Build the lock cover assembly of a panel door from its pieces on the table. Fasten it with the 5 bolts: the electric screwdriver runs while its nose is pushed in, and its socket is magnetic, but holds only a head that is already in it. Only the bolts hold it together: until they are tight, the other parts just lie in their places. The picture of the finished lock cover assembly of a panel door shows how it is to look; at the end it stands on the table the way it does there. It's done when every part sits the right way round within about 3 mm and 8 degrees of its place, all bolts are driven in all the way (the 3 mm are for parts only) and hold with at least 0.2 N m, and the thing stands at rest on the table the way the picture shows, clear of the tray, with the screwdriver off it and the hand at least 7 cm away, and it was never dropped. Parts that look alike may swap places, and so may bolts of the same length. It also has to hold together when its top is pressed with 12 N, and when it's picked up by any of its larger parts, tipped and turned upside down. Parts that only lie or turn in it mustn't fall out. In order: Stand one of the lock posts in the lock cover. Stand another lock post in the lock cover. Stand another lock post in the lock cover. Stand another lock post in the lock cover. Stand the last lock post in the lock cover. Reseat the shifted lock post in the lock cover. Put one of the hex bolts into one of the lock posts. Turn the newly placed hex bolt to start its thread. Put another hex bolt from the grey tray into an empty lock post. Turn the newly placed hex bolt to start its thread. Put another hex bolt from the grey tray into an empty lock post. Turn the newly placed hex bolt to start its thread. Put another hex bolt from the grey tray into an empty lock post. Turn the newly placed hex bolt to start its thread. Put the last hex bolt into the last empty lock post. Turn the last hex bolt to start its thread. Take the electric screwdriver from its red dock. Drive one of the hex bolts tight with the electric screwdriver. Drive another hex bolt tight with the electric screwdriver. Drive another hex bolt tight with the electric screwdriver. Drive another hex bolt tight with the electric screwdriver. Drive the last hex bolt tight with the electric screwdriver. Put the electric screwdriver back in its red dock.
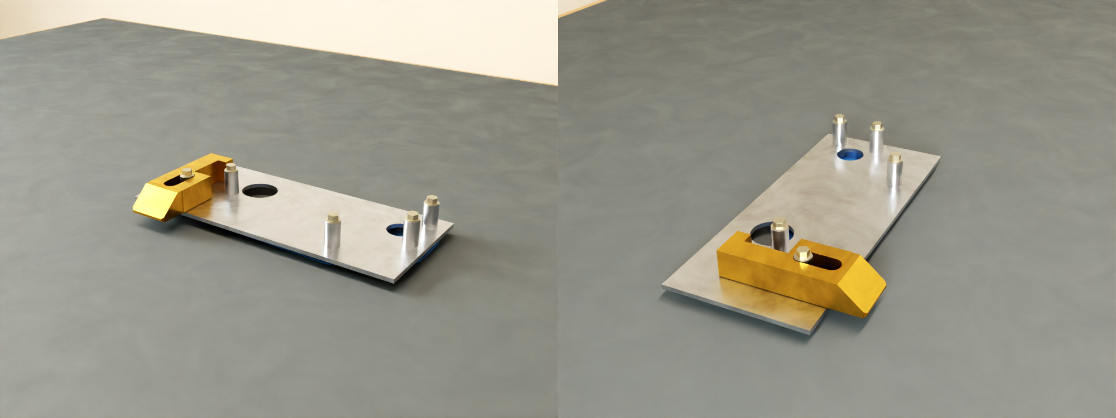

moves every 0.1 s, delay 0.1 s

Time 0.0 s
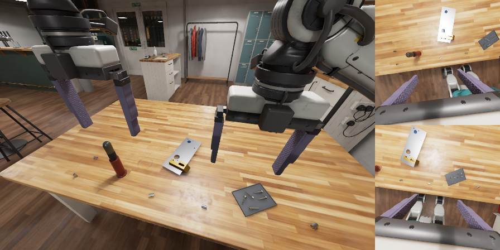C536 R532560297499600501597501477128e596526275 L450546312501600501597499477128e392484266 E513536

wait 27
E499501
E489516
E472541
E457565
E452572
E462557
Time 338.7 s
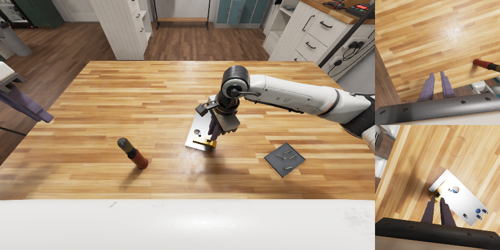C555 R527613316494600500470498596017e601550290 L388576310501600501599499486020e363535245 E500555

R548497491496498510500
R550498491496498510500e543489452
R549499491495498510500
R547500492495498510500
R547502491496498510500
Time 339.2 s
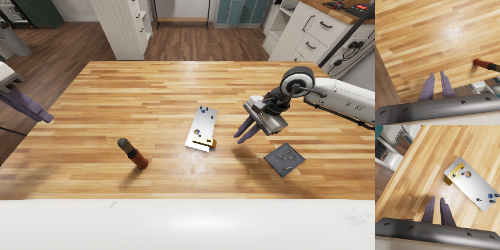C555 R553612311475597492467499594017e625546266 L388576310501600501599499486020e363535245 E500555

R548503491496498510500
R548504492496498510500
R548506493496498510500
R549506492496497510500
R549507491496497510500
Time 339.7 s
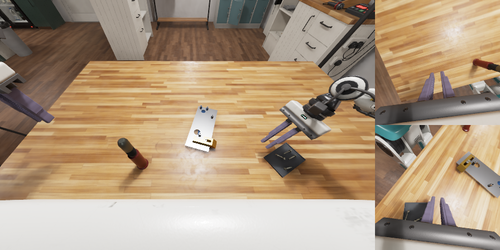C555 R580613307457589483464500593017e634541248 L388576310501600501599499486020e363535245 E500555

R548509492495498510500
R546511493495498509500
R541513493496497508500
R533514494497498507500
R525514495497499505500
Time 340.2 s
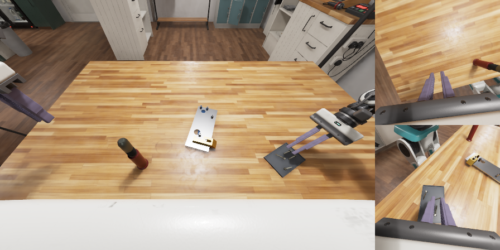C555 R606619302442577474460500592017e633545249 L388576310501600501599499486020e363535245 E500555

R516511497498499503500
R507507498
R502504499
R501502500500499499500
hold
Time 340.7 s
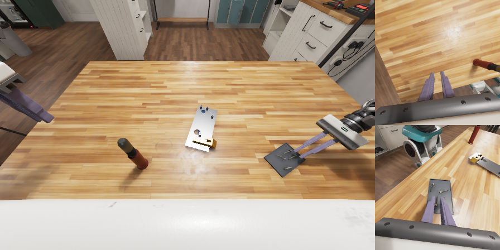C555 R614623300437572472459500591017e630549254 L388576310501600501599499486020e363535245 E500555

R500500500
hold
hold
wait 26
R499502500
R499505500500501501500
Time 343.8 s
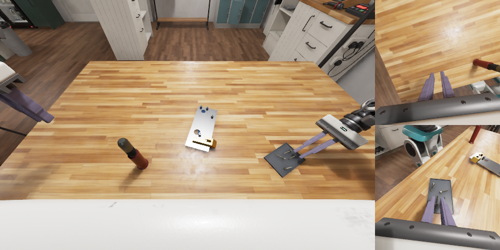C555 R614624300438573471458500591017e630549254 L388576310501600501599499486020e363535245 E500555

R499507499
R500509499
R500508500499500500500
R500505500
R500503500500500500500
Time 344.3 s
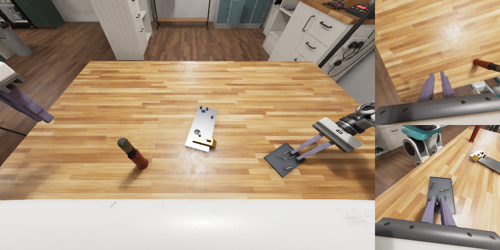C555 R613628300437572471459501591017e629551255 L388576310501600501599499486020e363535245 E500555

R501501500
hold
hold
R500500500500500500490
hold
hold
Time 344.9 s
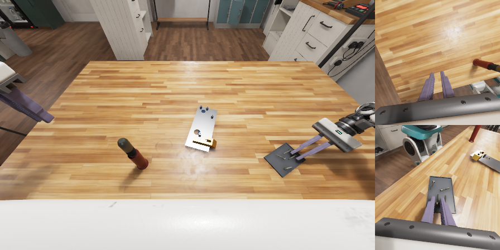C555 R614628300437572471459500591017e629551255 L388576310501600501599499486020e363535245 E500555

hold
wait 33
R499498500
R499495501501500499500
R496490503502500497500
R490484507503500494500
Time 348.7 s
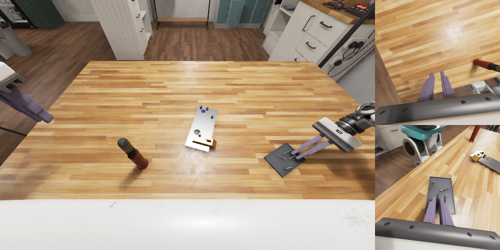C555 R613627300437572471459500591011e630551254 L388576310501600501599499486020e363535245 E500555

R482480511504500490500
R474479516505500487500
R468481520507500485500
R465485523508500484500
R463489523507501484500
